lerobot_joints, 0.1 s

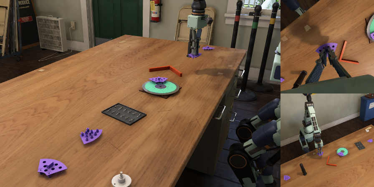R joints -11 26 -19 111 11 45 3, 476 -34 120, -1 -1 -100, 28 96 -1, 7. Torso joints 305. Base. Camera 108 1313 509, 41 -81 -42, -89 -46 1
{"j1.pos": -11.3, "j2.pos": 26.3, "j3.pos": -18.6, "j4.pos": 111.3, "j5.pos": 10.9, "j6.pos": 44.6, "j7.pos": 2.9, "grip.pos": 5, "t1.pos": 304.7, "forward.pos": 0.0, "left.pos": 0.0, "turn_left.pos": 0.0}

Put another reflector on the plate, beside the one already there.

{"j1.pos": -13.9, "j2.pos": 27.1, "j3.pos": -14.8, "j4.pos": 107.9, "j5.pos": 9.1, "j6.pos": 46.8, "j7.pos": -1.0, "grip.pos": 3, "t1.pos": 304.7, "forward.pos": 0.0, "left.pos": 0.0, "turn_left.pos": 0.0}
